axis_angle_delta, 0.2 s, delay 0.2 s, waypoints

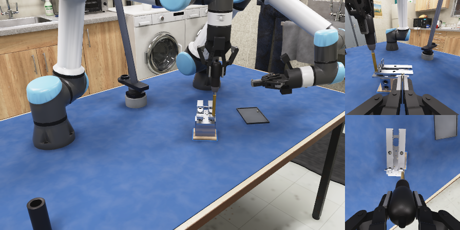R 467 11 272, -3 2 -100, 71 71 -1, 35. L 508 207 188, -70 -70 -14, -71 70 0, 2. Camera 1119 -760 592, -68 59 -44, 66 75 -1

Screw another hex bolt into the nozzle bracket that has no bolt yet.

right position: 0.0 0.0 -0.2; rotation: -0.56 -0.83 -0.03 0.2; gripper: 0.0
left position: 0.0 0.1 0.0; gripper: 0.0
